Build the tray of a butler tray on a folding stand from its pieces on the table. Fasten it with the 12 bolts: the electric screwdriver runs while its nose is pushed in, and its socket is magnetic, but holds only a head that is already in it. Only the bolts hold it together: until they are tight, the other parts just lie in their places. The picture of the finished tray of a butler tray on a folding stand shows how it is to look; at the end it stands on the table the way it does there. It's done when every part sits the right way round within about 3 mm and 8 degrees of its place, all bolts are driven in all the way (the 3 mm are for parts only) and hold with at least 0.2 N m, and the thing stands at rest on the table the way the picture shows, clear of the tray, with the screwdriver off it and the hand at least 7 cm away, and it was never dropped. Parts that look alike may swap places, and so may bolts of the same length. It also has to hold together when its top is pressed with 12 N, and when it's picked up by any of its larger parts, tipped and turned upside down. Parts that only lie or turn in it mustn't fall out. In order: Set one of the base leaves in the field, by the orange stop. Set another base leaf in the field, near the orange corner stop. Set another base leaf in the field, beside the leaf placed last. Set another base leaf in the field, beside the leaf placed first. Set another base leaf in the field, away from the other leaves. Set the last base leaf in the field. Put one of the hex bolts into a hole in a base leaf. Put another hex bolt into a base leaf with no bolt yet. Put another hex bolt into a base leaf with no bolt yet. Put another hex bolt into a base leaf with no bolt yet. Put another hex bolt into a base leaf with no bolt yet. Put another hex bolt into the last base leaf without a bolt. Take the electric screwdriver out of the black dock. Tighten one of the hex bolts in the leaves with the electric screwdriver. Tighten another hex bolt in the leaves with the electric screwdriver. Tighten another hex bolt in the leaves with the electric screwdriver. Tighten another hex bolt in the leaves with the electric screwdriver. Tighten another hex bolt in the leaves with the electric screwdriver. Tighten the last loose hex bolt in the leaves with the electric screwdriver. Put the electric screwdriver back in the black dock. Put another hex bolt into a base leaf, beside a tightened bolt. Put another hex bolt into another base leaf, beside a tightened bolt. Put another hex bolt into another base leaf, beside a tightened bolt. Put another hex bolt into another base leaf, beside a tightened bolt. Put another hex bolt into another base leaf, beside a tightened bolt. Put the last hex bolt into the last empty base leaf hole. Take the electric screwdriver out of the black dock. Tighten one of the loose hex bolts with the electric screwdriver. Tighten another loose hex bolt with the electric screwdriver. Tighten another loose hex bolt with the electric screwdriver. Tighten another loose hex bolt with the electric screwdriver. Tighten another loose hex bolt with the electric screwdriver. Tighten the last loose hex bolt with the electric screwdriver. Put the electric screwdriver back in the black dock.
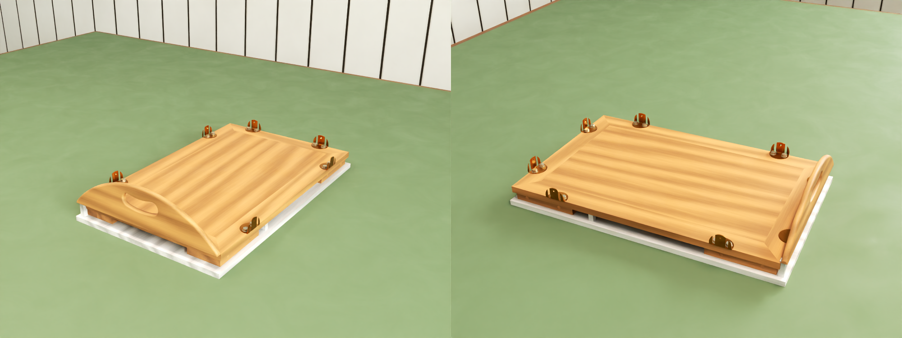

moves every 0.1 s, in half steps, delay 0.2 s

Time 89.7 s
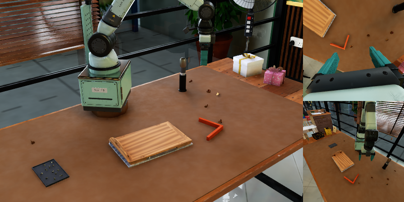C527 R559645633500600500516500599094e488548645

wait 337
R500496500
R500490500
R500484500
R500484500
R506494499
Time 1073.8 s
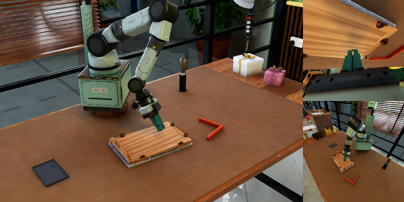C527 R508707584543587476550499587006e512583615

R500502524520524527500
R500500524521524525500
R500500524520524524500
R499500526521524522500
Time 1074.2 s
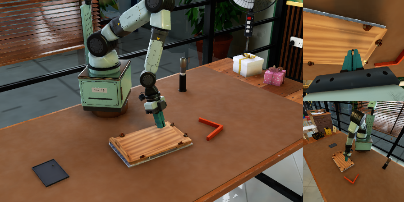C527 R507707589522596483564499577006e508573620

R499502526524524522500
R499502526524524522500
R501500530523524519500
R500500534523522516500
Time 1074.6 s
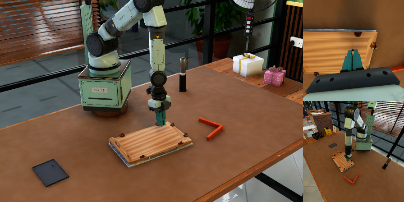C527 R507707595502600497578500562006e492568604

R502500536522518513500
R501504533517514510500
R497512528511510505500
R496518519506506502500
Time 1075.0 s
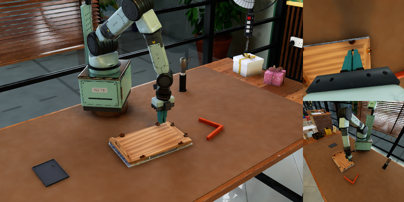C527 R508707602492599512586500551006e485572593

R496518509
R498512503502500501500
hold
hold
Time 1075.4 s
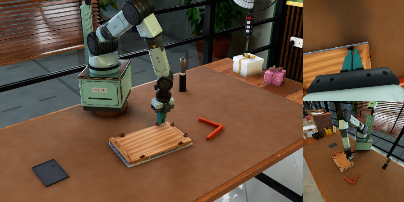C527 R507710604492598515587500549006e486575592

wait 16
R500502500
R499506502500498500500
R499508504500496500500
R499508504
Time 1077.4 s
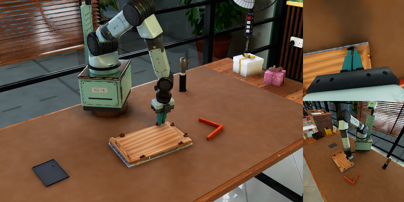C527 R507711605491598516587500549006e487576592

R499506502500498500500
R498504499500496500500
R498504499
hold
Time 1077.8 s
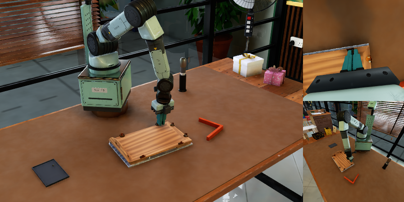C527 R507712605491598516586500551006e488577592

R500502500
R500502500
hold
hold
hold
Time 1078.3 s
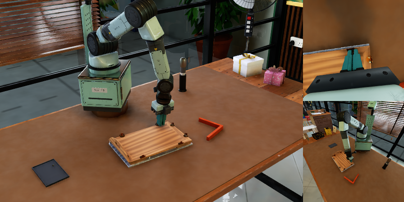C527 R507713605491598515585500552006e488577592

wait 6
R500502500
hold
R500504500
R500504500
R500504500
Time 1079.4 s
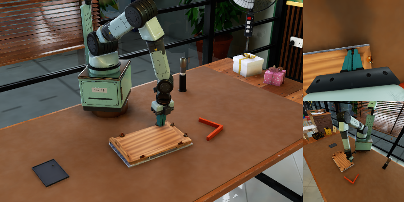C527 R507713605491598515586500552006e489578592

hold
R500504500
hold
R500504500
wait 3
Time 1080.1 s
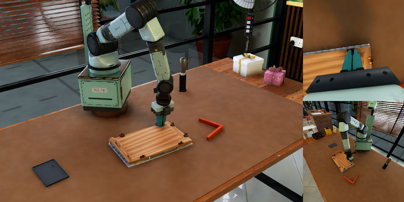C527 R507714605491598515586500552006e489578592

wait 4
Re522496521
hold
R500504500500500500503
hold
hold
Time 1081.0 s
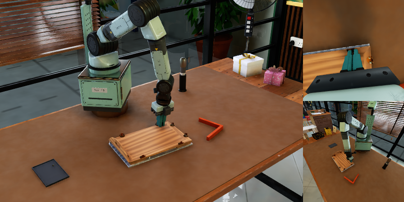C527 R507714605491598515586500552006e492577595

hold
hold
hold
hold
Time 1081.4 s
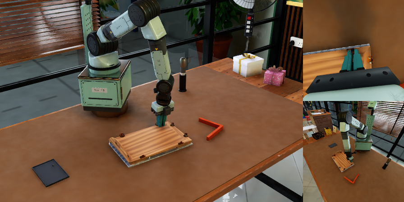C527 R507714605491598515586500552008e492577595

hold
hold
hold
hold
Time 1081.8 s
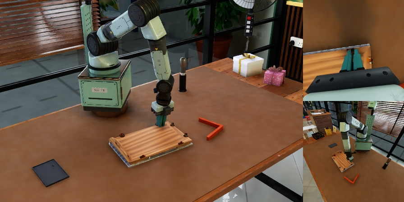C527 R507714605491598515586500552008e492577595

hold
hold
hold
hold
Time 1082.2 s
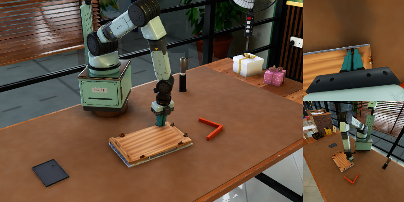C527 R507714605491598515586500552008e492577595

hold
hold
hold
hold
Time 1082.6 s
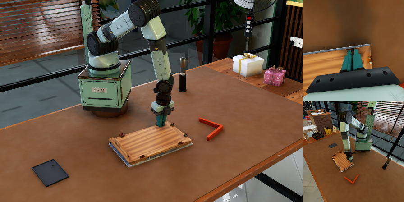C527 R507714605491598515586500552008e492577595

hold
hold
hold
hold
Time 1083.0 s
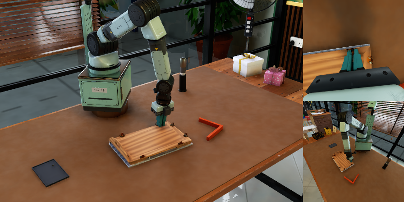C527 R507714605491598515586500552008e492577595

hold
hold
hold
hold
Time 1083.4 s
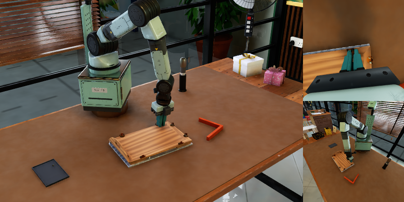C527 R507714605491598515586500552008e492577595

hold
hold
R499500502
R499496502
R500488500
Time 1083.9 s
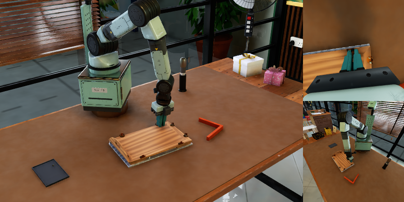C527 R507714605491598515586500552008e492577595

R500480500
R500468493
R502458484
R506446460
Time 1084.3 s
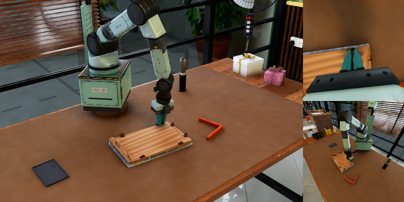C527 R507712605491598515586500552009e490575595

R507442431500502500503
R495444410498504499500
R480452404498506499500
R456468410498508499500
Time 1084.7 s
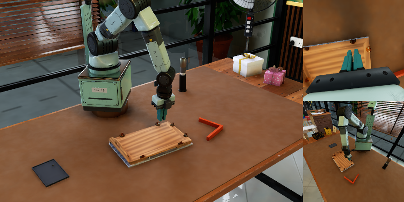C527 R507700595491598515586500551009e477567593

R438484421497508498500
R422494430496510499500e436494479
R412498437496510499500
R404500441496510499500
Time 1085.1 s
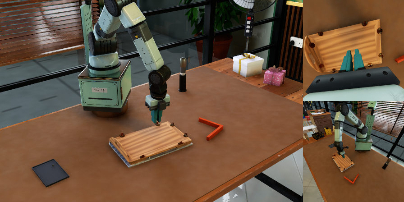C527 R499694578493599514588499547012e467565589

R399502445494512498500
R397502451494512498500
R395500457494512498500
R396500463494512498500
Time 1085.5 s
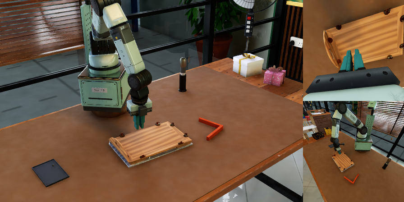C527 R480694566495599511592500540012e454564586

R395502464494514498500
R393502468496514499500e424502500
R393502468496512499500
R390502468496512499500
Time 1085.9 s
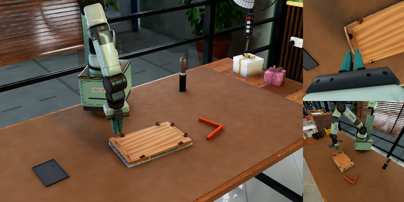C527 R455694557498600507595500530012e435563585

R394502469496512499500
R394504466496512499500
R395506462496510499500
R400514461496508499500
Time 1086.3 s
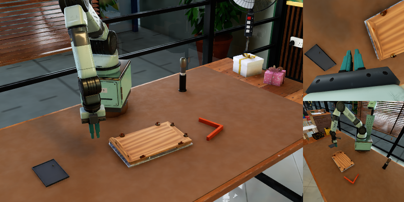C527 R435694551499600505597500522012e424565586

R403522457496508499500
R409530452496508499500
R410536448497506500500
R423540453e450560484
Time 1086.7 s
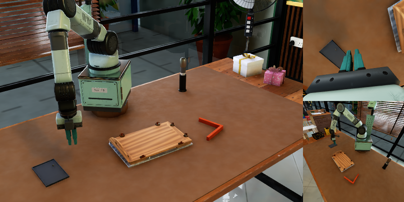C527 R411698541501600501599499515012e407573585

R434544458499502502500
R460542474
R482536487
R498526496
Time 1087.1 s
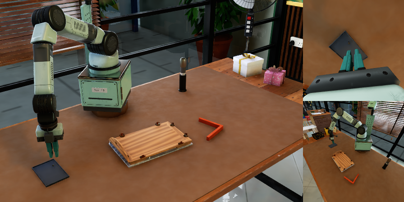C527 R397705533501600501599499513012e399582582

R503518500
R502510501
R500504500
R500502500
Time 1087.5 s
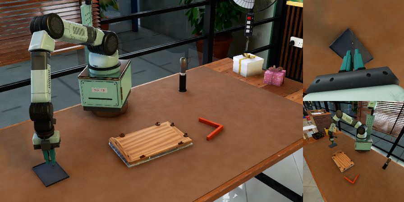C527 R395712531500600501599500513012e398588580

hold
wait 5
R502502501
R500506503
R500510507
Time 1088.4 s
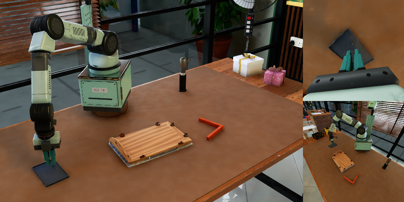C527 R395712531500600500599500513012e398588580

R500510507
R500510507
R500510507
R500510507
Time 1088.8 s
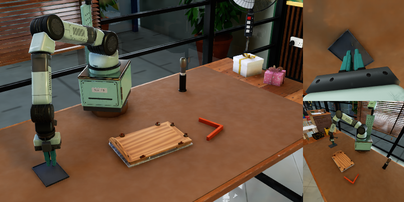C527 R395714532500600500599500513012e398589579

R501510506
R499510504
R499510504
R500512503
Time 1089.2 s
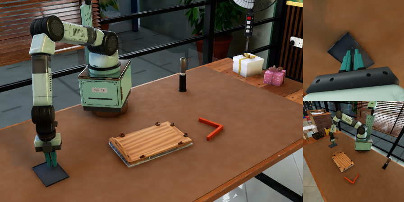C527 R395716534500600500599500513012e398590579

R502510501
R500508500
R500506500
R502506501
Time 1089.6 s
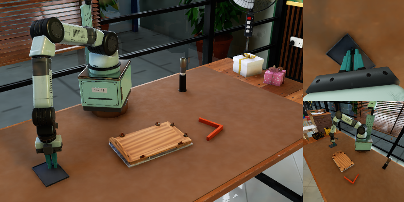C527 R395718534500600501599500513012e398591578

hold
R500502500
hold
R500502500
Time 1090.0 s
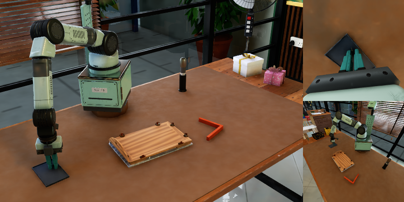C527 R396719534500600500599500513012e398592578

hold
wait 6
R497498500
R496498502
hold
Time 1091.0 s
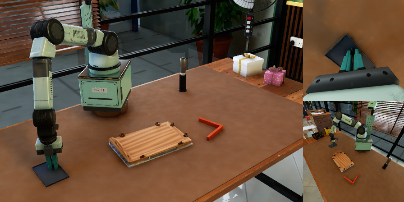C527 R396720534500600500599500513012e398592578

hold
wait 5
R498500499500500500495
hold
R500500500
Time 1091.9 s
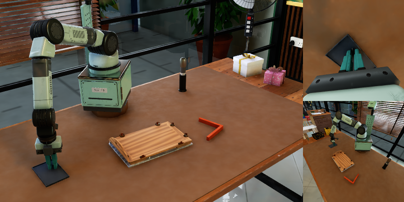C527 R395719534500600500599500513012e398592578

R502500501500500500497
hold
hold
hold
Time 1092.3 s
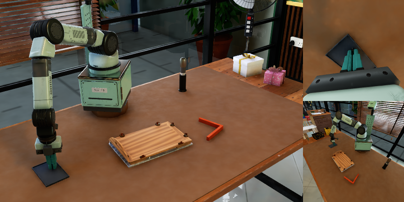C527 R395719534500600500599500513006e398592578

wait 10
R498498499
R498496499
R500488497
R501482498
R502472501
R505462503
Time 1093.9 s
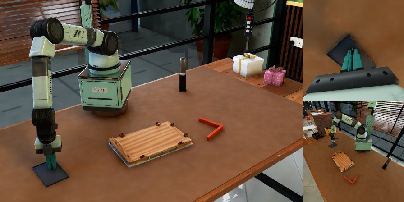C527 R395718534500600500599500513006e398591578

R522446511500502500500
R549438525
R569434534500504500500e540428526
R578438539500504500500
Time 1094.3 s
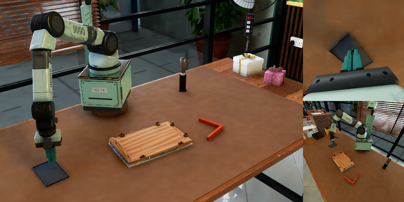C527 R397710535500600500599500512006e399584581

R587446540501506498500
R591460541501506498500
R599474541500508500500
R600488539500510500500
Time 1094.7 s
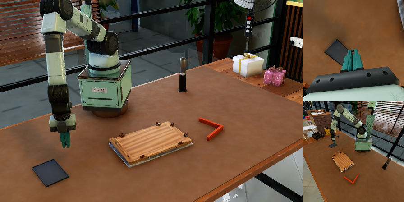C527 R412697543500600500600500509006e409570586

R603496539501510498500
R601498538501510498500
R603498534500508500500
R604500530500510500500
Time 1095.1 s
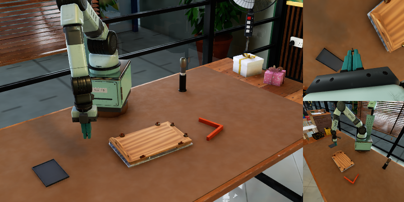C527 R433694551500600500600500502006e425563587

R606500527500510500500
R605500526501510498500
R609500526501508498500
R607500529500508500500e574502513
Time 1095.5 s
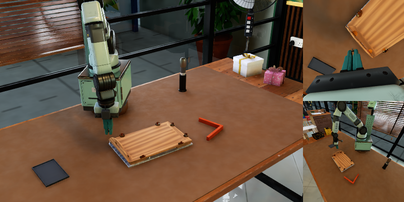C527 R454694558500600500600500495006e442560588

R602502536500508500500
R598504545500508500500
R587516557500508500500
R576532569501506498500
